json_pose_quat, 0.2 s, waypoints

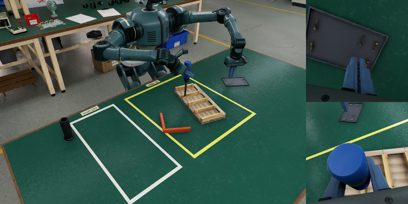R 508 -112 930, 14 76 -64, 98 -18 0, 35. L 545 240 807, 0 -3 -100, -47 -88 2, 2. Base. Camera 1223 -915 1535, -63 49 -60, 62 78 -1
{"right": {"position": [0.508, -0.112, 0.930], "rotation": [0.272, -0.693, -0.581, -0.328], "gripper": 0.035}, "left": {"position": [0.545, 0.240, 0.807], "rotation": [0.012, 0.970, -0.244, 0.003], "gripper": 0.002}, "base": [0.000, 0.000, 0.000]}

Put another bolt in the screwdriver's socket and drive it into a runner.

{"right": {"position": [0.509, -0.112, 0.926], "rotation": [0.272, -0.693, -0.581, -0.327], "gripper": 0.001}, "left": {"position": [0.548, 0.224, 0.828], "rotation": [0.062, 0.987, -0.149, 0.010], "gripper": 0.000}}
